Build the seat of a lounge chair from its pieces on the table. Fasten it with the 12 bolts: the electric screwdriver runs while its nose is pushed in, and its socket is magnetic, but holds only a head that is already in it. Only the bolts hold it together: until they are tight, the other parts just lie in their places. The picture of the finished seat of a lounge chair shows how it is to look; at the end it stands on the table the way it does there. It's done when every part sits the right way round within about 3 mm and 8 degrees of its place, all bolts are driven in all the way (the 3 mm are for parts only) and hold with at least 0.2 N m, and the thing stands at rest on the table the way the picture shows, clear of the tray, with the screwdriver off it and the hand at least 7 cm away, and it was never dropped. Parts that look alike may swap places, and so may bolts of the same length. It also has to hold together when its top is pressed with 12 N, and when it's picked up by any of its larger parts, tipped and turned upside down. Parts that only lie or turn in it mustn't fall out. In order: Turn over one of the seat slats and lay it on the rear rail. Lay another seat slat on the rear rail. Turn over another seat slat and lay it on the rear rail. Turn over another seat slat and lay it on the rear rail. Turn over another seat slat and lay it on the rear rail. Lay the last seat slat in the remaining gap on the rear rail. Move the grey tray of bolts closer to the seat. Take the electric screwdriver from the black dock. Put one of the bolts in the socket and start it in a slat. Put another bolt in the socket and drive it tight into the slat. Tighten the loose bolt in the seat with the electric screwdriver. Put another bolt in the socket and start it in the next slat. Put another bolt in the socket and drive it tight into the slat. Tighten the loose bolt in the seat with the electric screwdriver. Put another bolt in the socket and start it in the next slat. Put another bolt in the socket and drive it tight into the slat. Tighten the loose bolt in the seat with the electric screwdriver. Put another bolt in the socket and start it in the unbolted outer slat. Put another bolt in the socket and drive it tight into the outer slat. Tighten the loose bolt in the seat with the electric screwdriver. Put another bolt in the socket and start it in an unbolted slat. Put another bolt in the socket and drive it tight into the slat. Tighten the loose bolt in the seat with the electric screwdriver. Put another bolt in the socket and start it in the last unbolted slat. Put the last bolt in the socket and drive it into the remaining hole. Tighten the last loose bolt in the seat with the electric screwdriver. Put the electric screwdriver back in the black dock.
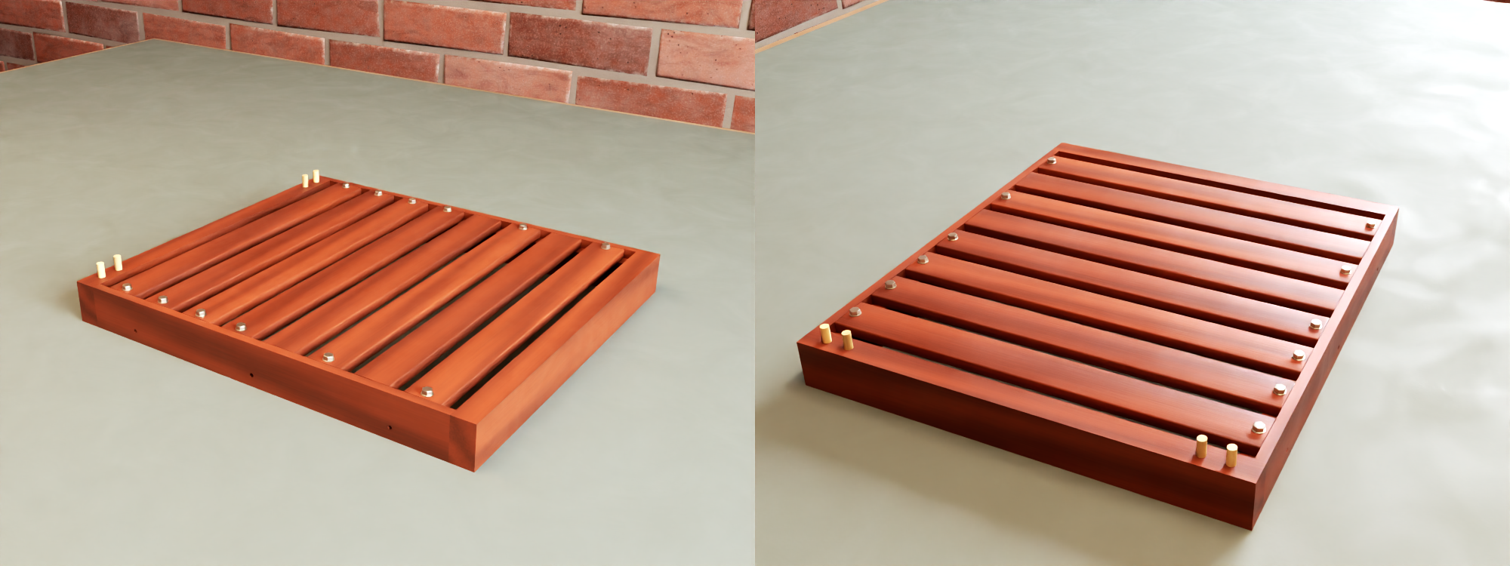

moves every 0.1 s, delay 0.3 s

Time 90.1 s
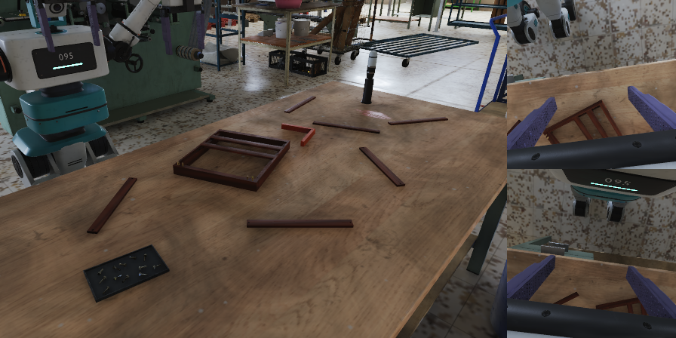C528 R368557549500600500569500573128e319524504 L444567592501600500569500573128e416516660

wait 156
R500501500 L500501500
Re500495496 Le502494502
Le503490503
Re500491493 Le504489504
Re500492493 Le504489504
Re500490493 Le504487504
Re500489493 Le504486504
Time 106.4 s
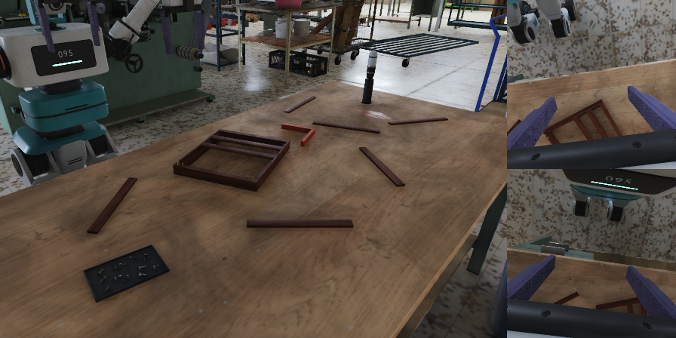C528 R368557549500600500569500572128e319522502 L444567592501600500569500573128e417513660

Re500488493 Le504485503
Re500488493 Le505485503
Re500488493 Le505485503
Re501489494 Le504485502
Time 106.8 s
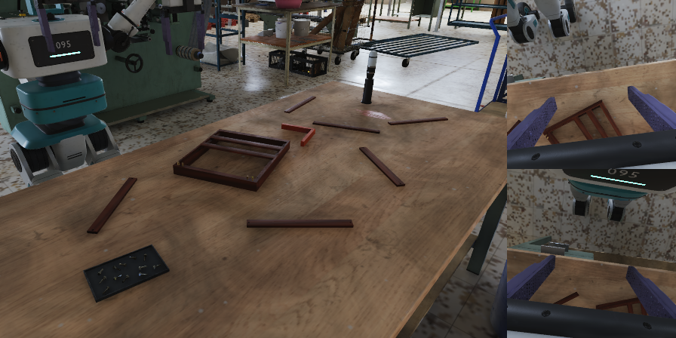C528 R368557549500600500569500573128e319518499 L444568592501600500569500573128e419508662

Re501489494 Le504485502
Re501489495 Le504486502
Re501490495 Le504488501
Le503490501
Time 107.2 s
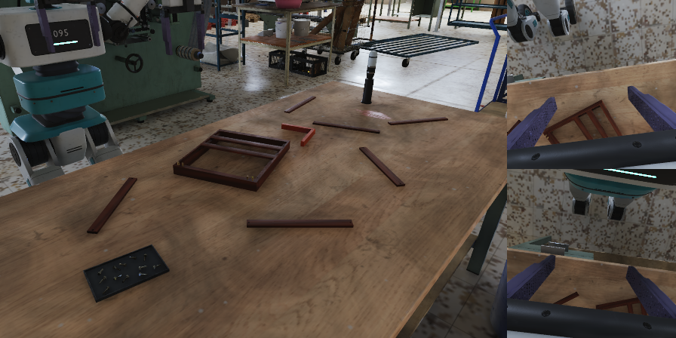C528 R368557549500600500569500573128e319513497 L444568592500600500569500573128e421501663

R500499500 L500499500
Re500494498 Le502493500
hold
hold
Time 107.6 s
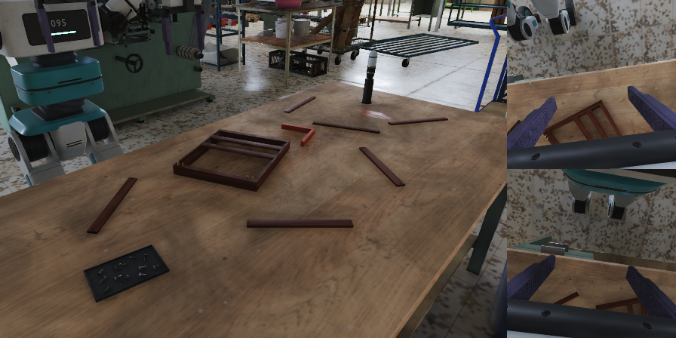C528 R368557549500600500569500573128e320509495 L444568592501600500569500573128e422496663

hold
hold
hold
hold
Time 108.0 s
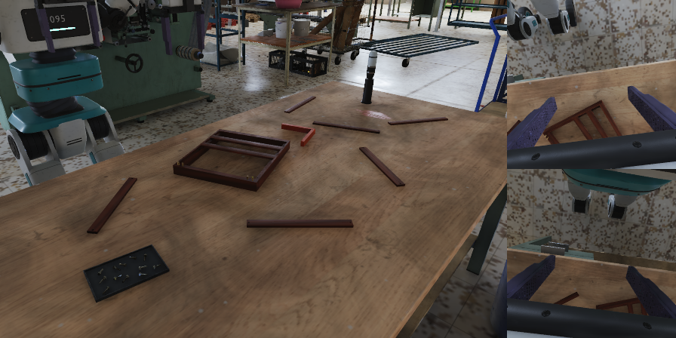C528 R368557549500600500569500572128e320507494 L444568592500600500568500573128e423494663

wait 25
R501500500 L500500501 B500500505
R503500503500498500500 L501500507500498500500 B500500519
R508500508500496500500 L502500518500496500500 B500500536
R512500512500494500500 L502500527500494500500 B500500551
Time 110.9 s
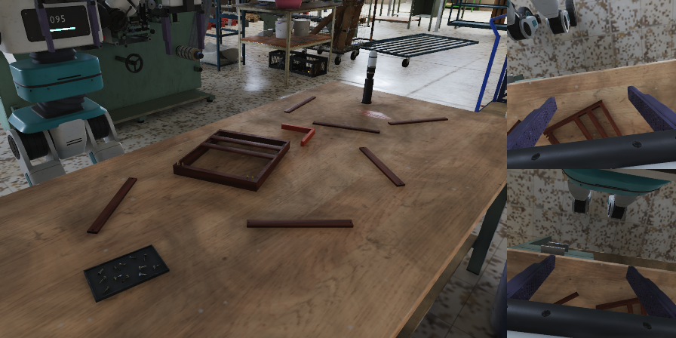C528 R368557549500600500569500573128e320507494 L444567592500600500569500573128e423494663

R512500513500494500500 L500500529500494500500 B500500561
R508500511500495500500 L498500524500495500500 B500500564
R504500507 L498500514 B500500561
R501500501 L500500502 B500500552
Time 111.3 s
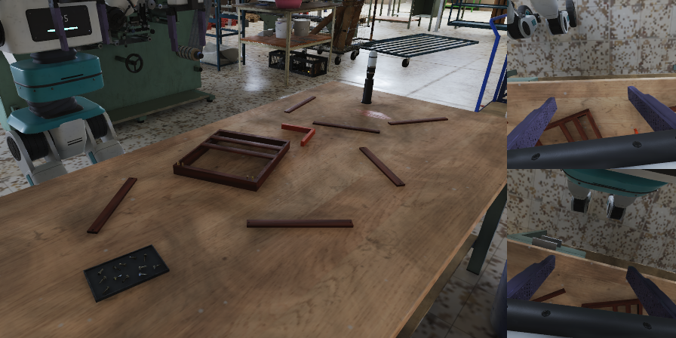C528 R376557557499600500557500582128e334507497 L445567611501600500557500582128e415496680

R498500494500502499500 L502500491501502500500 B500500538
R494500488500504500500 L504499481501504500500 B500500521
R492500485500506500500 L506499473501506500500 B504500506
R492500485500506500500 L507500472500506500500 B517500499
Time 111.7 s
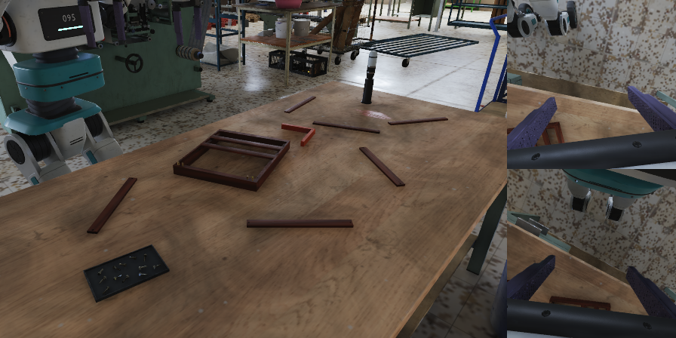C528 R386557572499600500537500593128e356507505 L440568641501600499536500593128e397499702

R496500488500505500500 L507501478500505500500 B533500499
R500501493 L505502489 B545500500
L503501496 B548500500
B542500500
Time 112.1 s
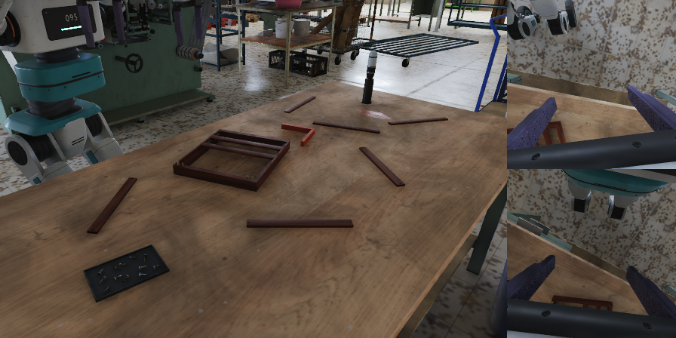C528 R386557568500600499540500591128e358508501 L444567634501600500540499592128e401495695

B529500500
B512500500
L498499501
L498499501
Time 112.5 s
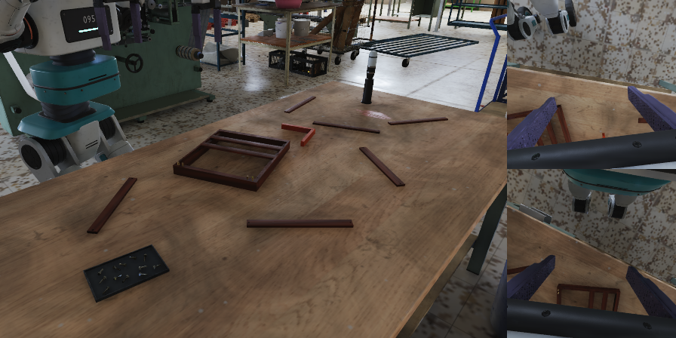C528 R404557558500600500542500591128e375508491 L463568622500600500542499591128e419494684

hold
hold
hold
hold
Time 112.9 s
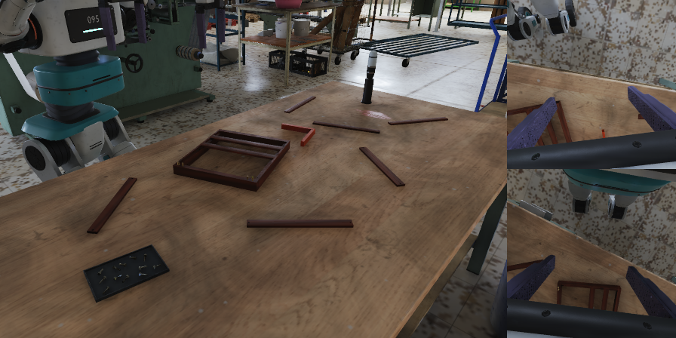C528 R406557557500600499542501591128e378508490 L465567621501600500542499591128e422494683

hold
hold
hold
hold
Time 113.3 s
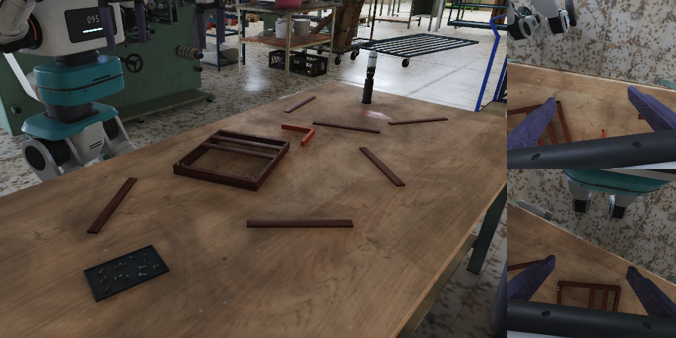C528 R406557557500600499542501591128e377508490 L465567621501600500542499591128e422494683

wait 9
R500501499500501500460
R500504496500502500460
R501508491500504500460
R501514486500506500460
R502520480500509500460
R502526473500513500468
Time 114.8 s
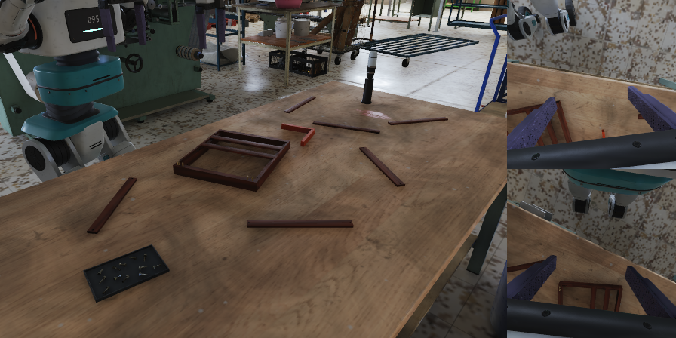C528 R406558555500600499544501590113e377508489 L465567621501600500542499591128e422494683

R502530469500515500500
R502531467500515500500
R502531466500516500500
R502532467500516500500e479516480
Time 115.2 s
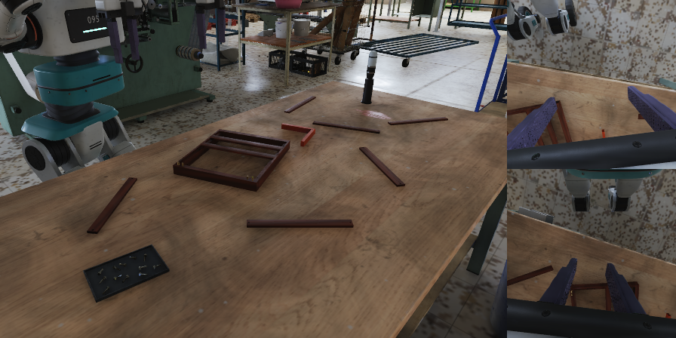C528 R407568545500600500558501581052e374513482 L465567621501600500542500591128e422494683

R502532467499515500500
R503531466499515500500
R502532466500516500500
R502533466500516499500
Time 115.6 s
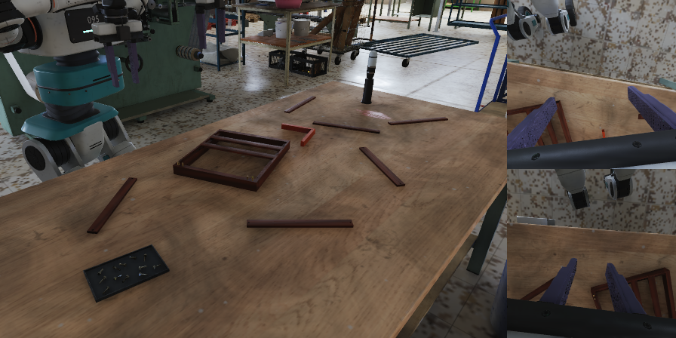C528 R408582531499600500576500565052e365522472 L465568621501600500542500591128e422494683

R502532466499516499500
R503531466499516500500
R503531466500516500500
R503532467500515500500
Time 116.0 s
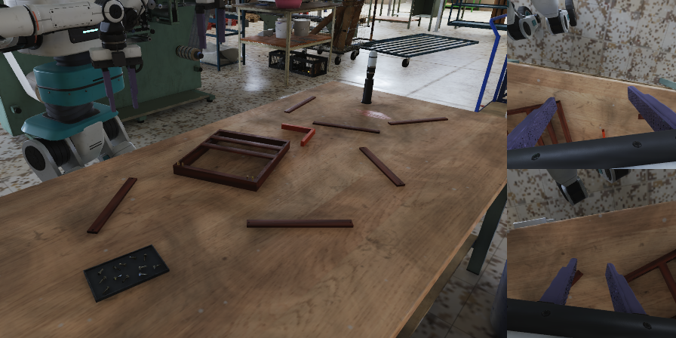C528 R409596516500600500589500545052e356530465 L465567621501600500542500591128e422494683

R503532467500515500500
R503532467499516499500e488510496
R502532467499516499500
R502529469500514499500
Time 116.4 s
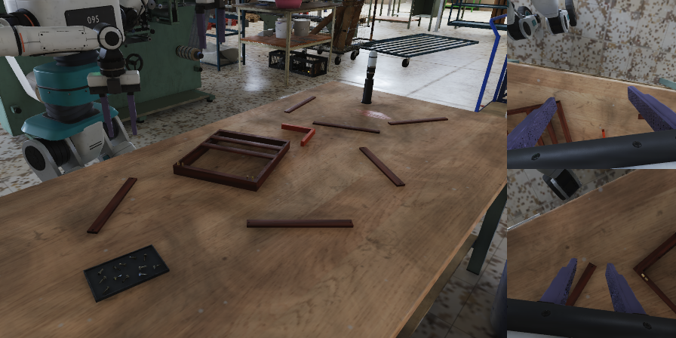C528 R410610501499600500597501523052e348538461 L465567621501600500542500591128e422494683

R502526472500512500500
R502521477499510500500
R501515484499508500500
R500509491500505500500
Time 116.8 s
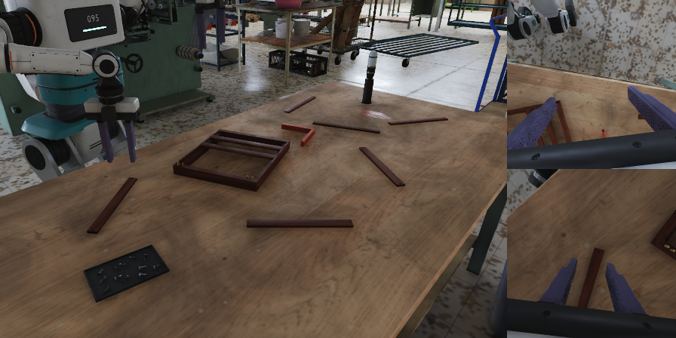C528 R411624487499600501600501500052e343543459 L465568621501600500542499591128e422493683

R501504496500502499500
hold
R500500500
hold
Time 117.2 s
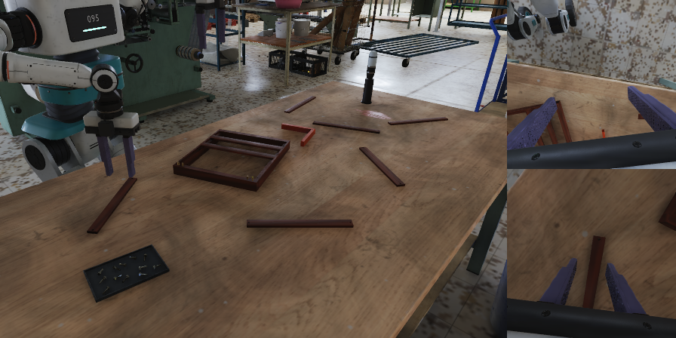C528 R412630481499600500599501490052e342545459 L465567621501600500542499591128e422493683

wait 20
R500501499
R500504495
R501508491
R502513485
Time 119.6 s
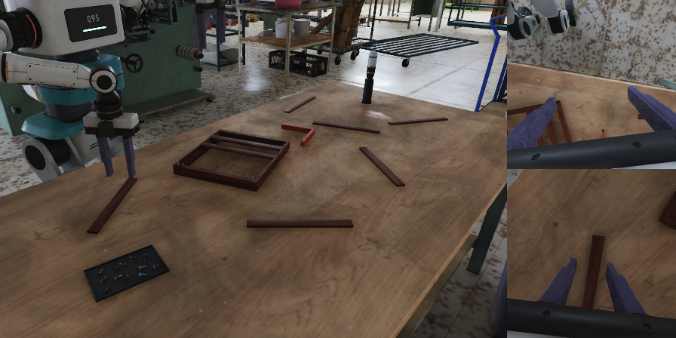C528 R412630481500600500600500490052e342545459 L465567621501600500542499591128e422493683

R503515484
R502515487
R501514491
R501512495
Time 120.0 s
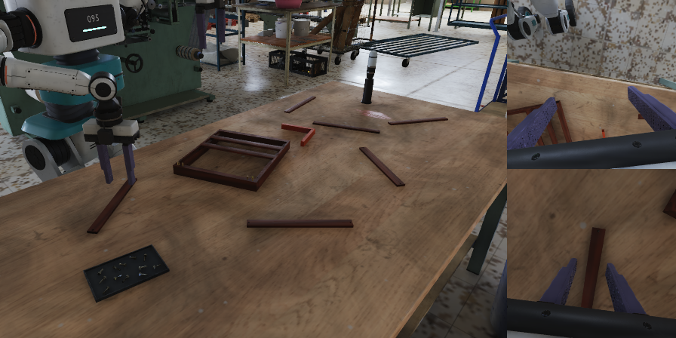C528 R413634476500600500599501490052e342547459 L465567621501600500542499591128e422493683

R500509498
R500505500
R500503501500499500500
hold
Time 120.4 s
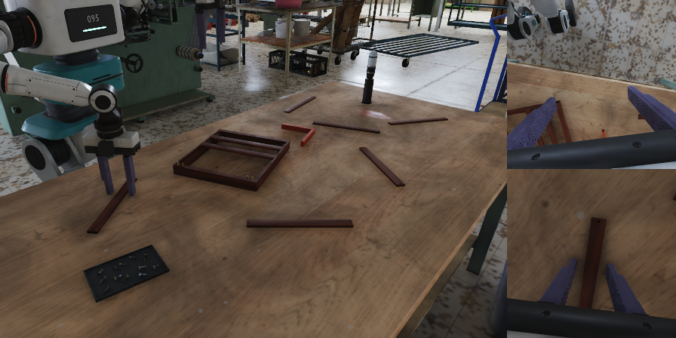C528 R413640472499600500600501490052e343549459 L465567621501600500542499591128e422493683

hold
hold
hold
hold
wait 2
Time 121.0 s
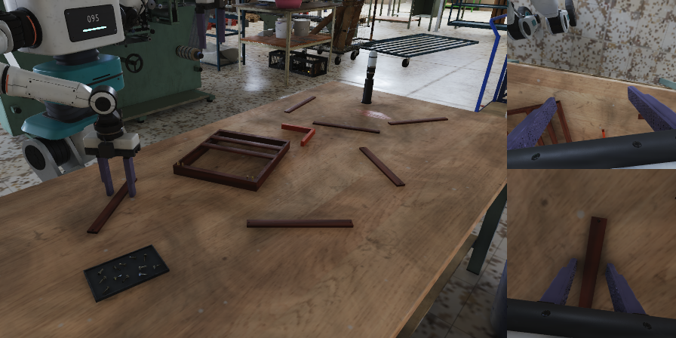C528 R413640472500600500600500491052e343550459 L465567621501600500542499591128e422493683

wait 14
R500500501
R499500501500500501460
R500500501500500500460
R500500500500500500460
hold
R500500500500500500460
R500500500500500500473
hold
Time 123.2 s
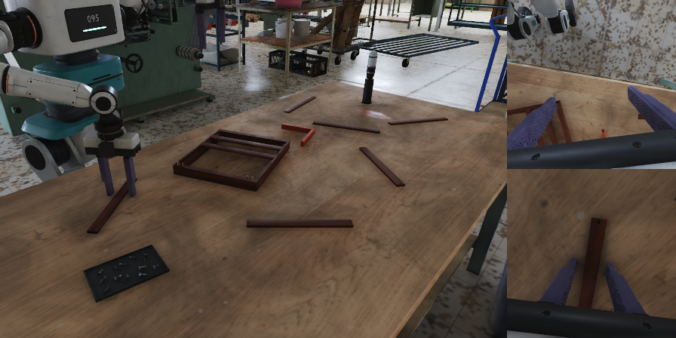C528 R413640473500600500600500491048e343550459 L465567621501600500542499591128e422493683

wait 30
R500497500
R500494501
R500488501
R501483501501500500500
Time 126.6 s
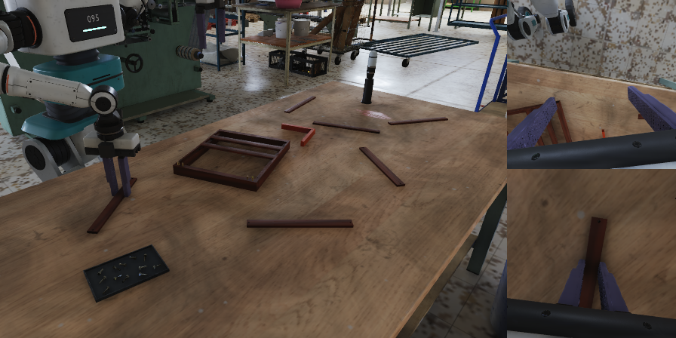C528 R413640472499600500600501491023e343550459 L465567621501600500542499591128e422493683

R503476505503500499500
R505471509506499497500
R508466515510498495500
R512463520513498494500e492490498
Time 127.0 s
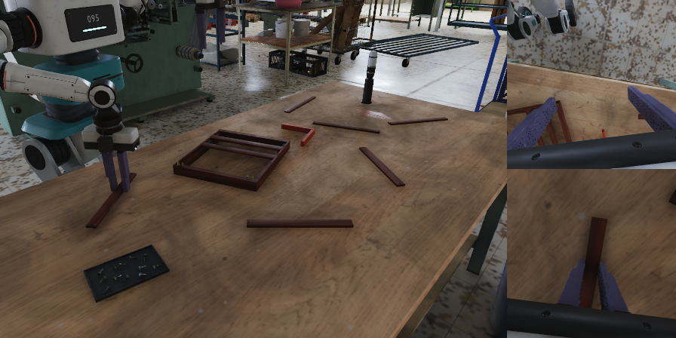C528 R413637473500600500600500491023e342548459 L465567621501600500542499591128e422493683

R514462525516498492500
R515463529519498491500
R516465531520498490500
R517467530519498490500
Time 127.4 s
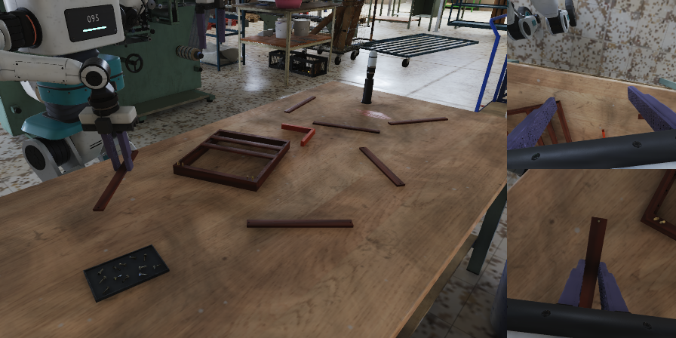C528 R416623478505599512600496492023e339544458 L465567621501600500542499591128e422493683

R517470530519498490500
R517472531520498489500
R517474530520498489500
R517475529519498489500
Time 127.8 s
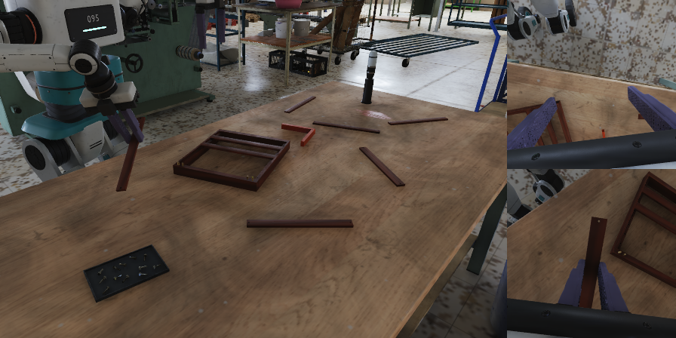C528 R423605492519589541598482492023e336544458 L465567621501600500542499591128e422493683

R516476529519499489500
R516477529519499488500e500510501
R516479529519499488500 Le499502500
R516481528519499488500
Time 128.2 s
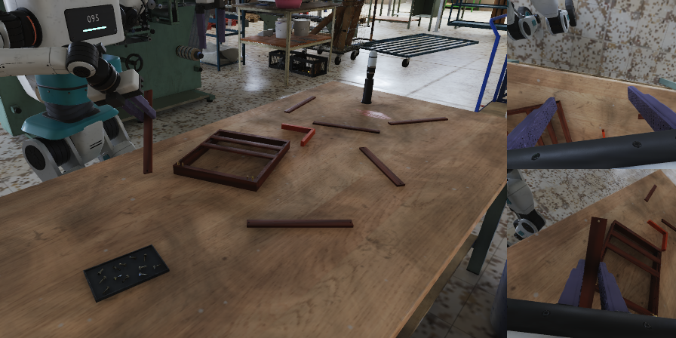C528 R431594505530569566595470489023e335548458 L465567621501600500542499591128e422493683

R515484528519499489500e507520503
R515485528519499488500
R515488527518499489500
R515491527516500490500
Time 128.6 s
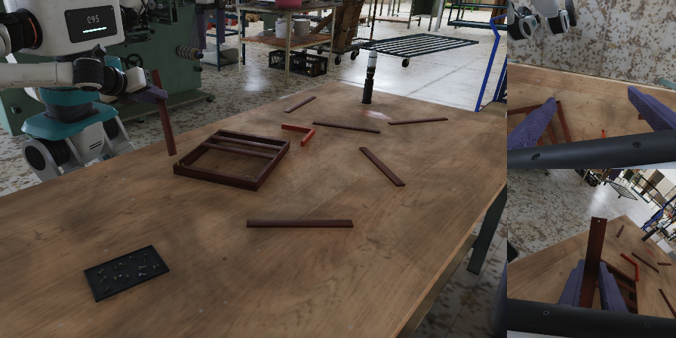C528 R438585518539542582589458480023e336555459 L465568621501600500542499591128e422494683

R514493526512500492500
R513494526509500494500
R511496522506500497500
R509499518503500499500
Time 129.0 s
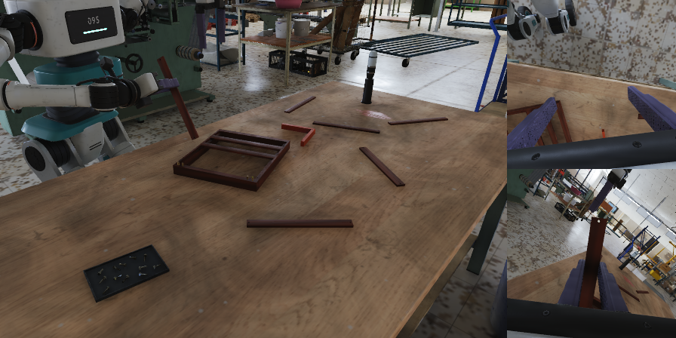C528 R444579530542512590582451469023e341565462 L465567621501600500542499591128e422494683

R506499513501500499500
R504500508
R502500504
hold
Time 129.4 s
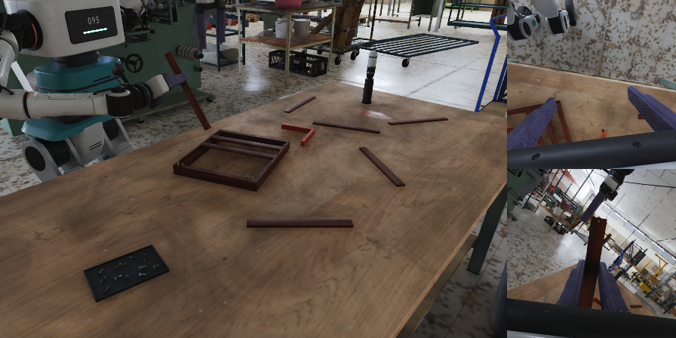C528 R449577540542501591579450464023e347571465 L465567621501600500542499591128e422494683

R500500500
hold
hold
hold
hold
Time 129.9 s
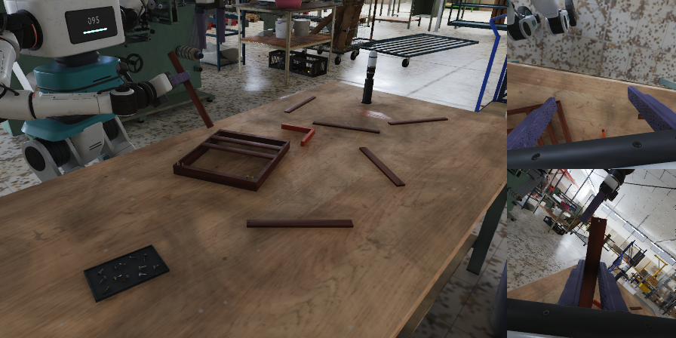C528 R450577542542500591578450464023e348572466 L465567621501600500542499591128e422494683

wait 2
L502500501499501499500
L504500503499503499500
L505500505498505498500e498500507
L507500506498506497500
L509499507497508495500
L512500508496510495500e494508514
L513500509496511494500
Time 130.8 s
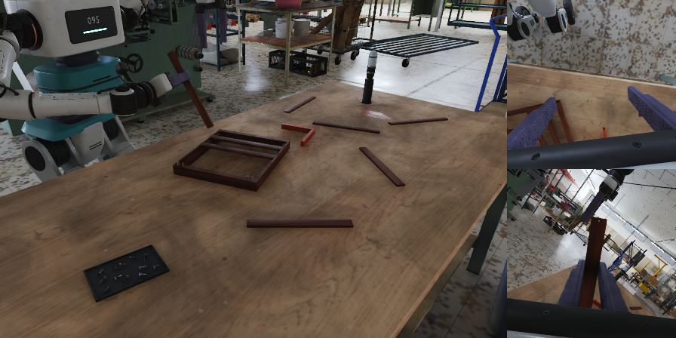C528 R451577542542500591578450464023e348572466 L467567622502600498546500589128e421495685

L514500510496513493500e492510516
L514500510496515491500
L515501510496517490500e492515519
L516502509497518489500
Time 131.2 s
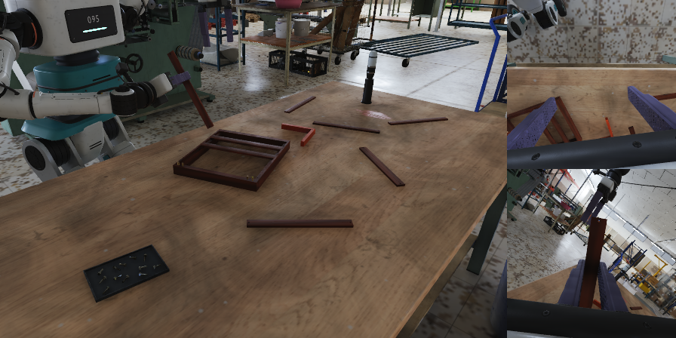C528 R450577542542500591578450464023e348572466 L472567626510599492558501581128e419498691

L516502508497520488500e492520519
L517503506497522487500e492522519
L517502503497523485500
L516503499498524483500e494529518
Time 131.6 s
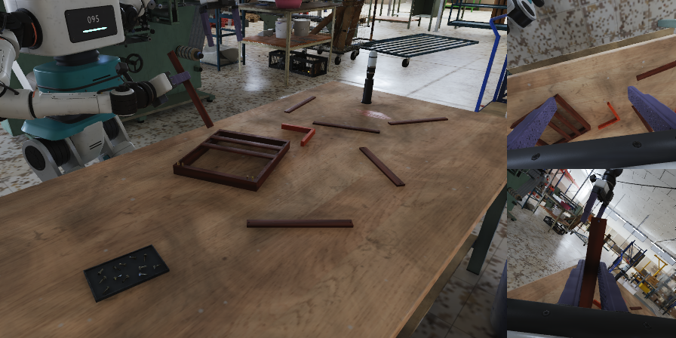C528 R450577542542500591578450464023e348571466 L478568630521596482577495564128e416505699

L516503495499526481500
L515501490500527479500e498533513
L514500485501528477500e499534510
L512498479502529475500
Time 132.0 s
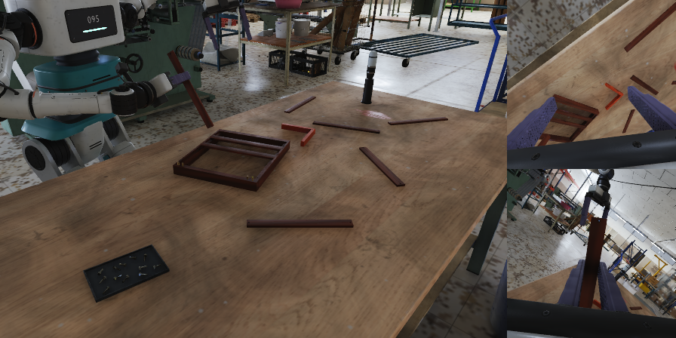C528 R451577542542500591578450464023e348572466 L485569632533589469591478534128e413517707

L511496473502530473500e505540503
L509492467503530471500e507538499
L506487461503529468500e511539495
L503482455503529465500
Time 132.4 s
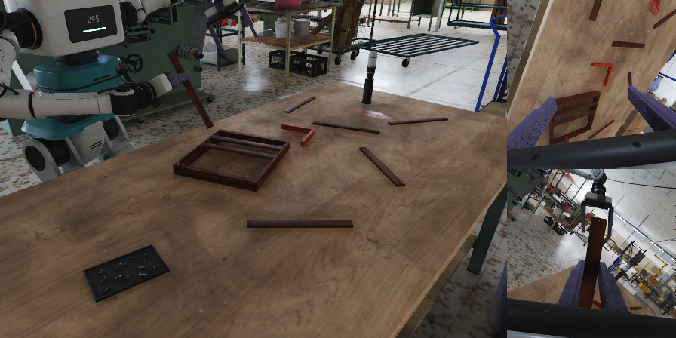C528 R450577542542500591578450464023e348572466 L491569625545576453585447495128e413533712

L504476448504528459500e517540485
L509470449503521456500
L514471461499511460500e512527486
L517476478496502469500e505516492
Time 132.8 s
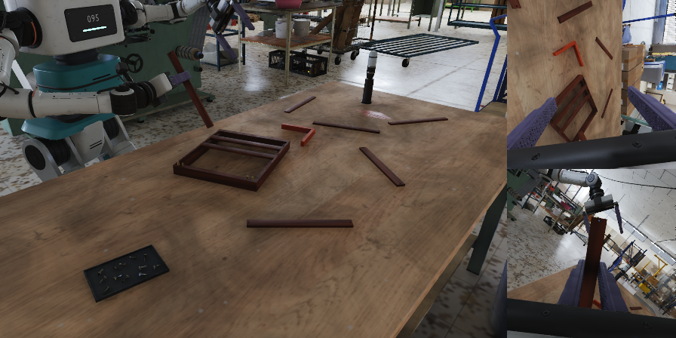C528 R450577542542500591578450464023e348571466 L494564609551555434540417461128e417550710

L516480487494499475500e502511495
L511480489494500476500e501510496
L505478486495503474500e502511495
L500474483496506470500
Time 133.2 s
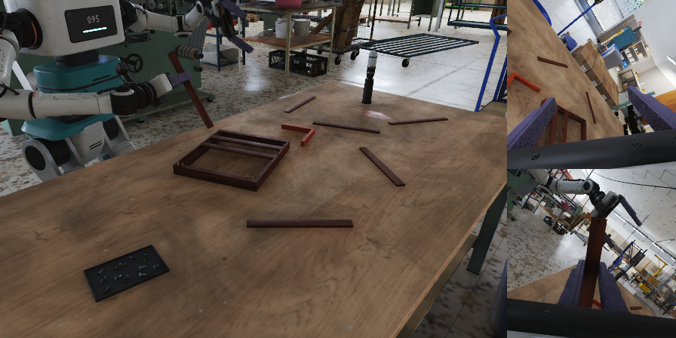C528 R451577542542500591579450464023e348572466 L500552592561523424480412457128e423562704

L493472480498509467500e507511490
L486477478500510466500
L479482477501511466500
L474491476503512468500e509506487
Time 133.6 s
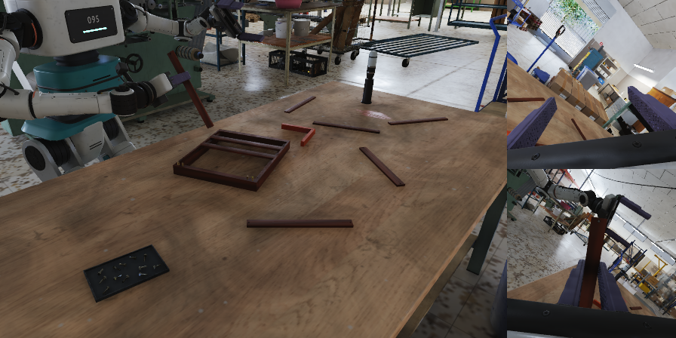C528 R450577542542500591578450464023e348572466 L502541585560492420445424465128e424567701

L469499476504512470500
L465508477505513471500
L464516479506513472500
L464521481507514474500
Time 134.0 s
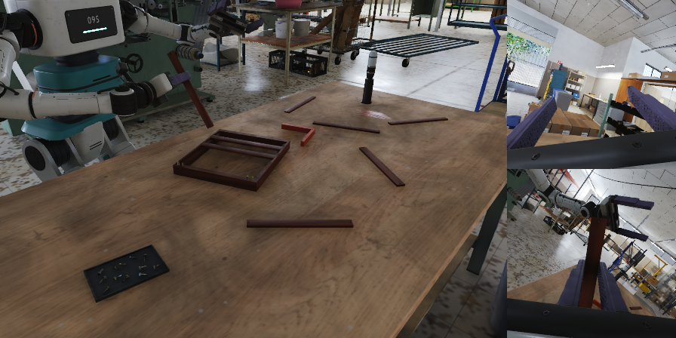C528 R451577542542500591578450464023e348571466 L494534575536470412410463476128e428570696

L464525484507514477500
L466528487507514479500
L468531490507513481500
L472531493507512483500
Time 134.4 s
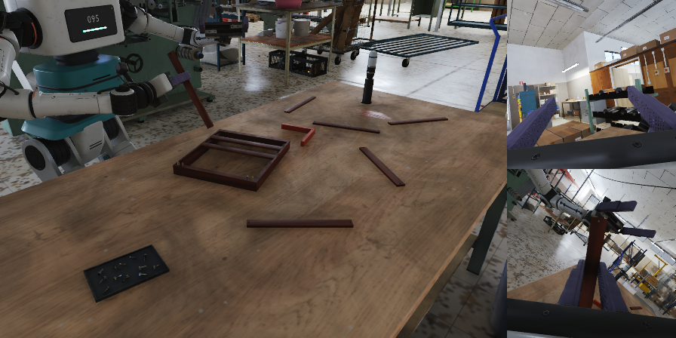C528 R450577542542500591578450464023e348571466 L478540566504469405400505494128e432572690

L475530496507512486500
L478527498507511488500
L482525499506509489500
L485521500505508491500
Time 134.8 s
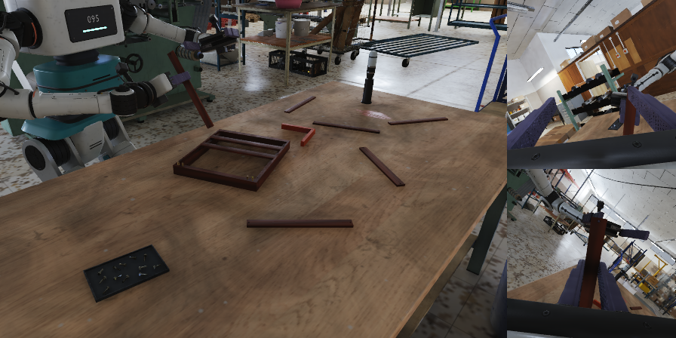C528 R450577542542500591578450464023e348571466 L464553561478482404407534515128e435573686

L489518501504507493500
L492514502503505495500
L495509501502503497500
L497504501
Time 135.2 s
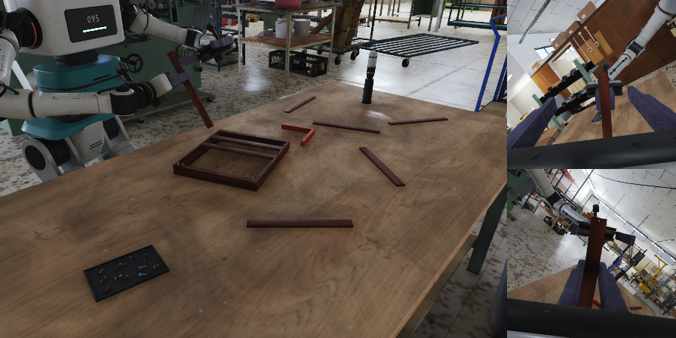C528 R450577542542500591578450464023e348571466 L457563560463494407416546530128e437573683

hold
hold
hold
hold
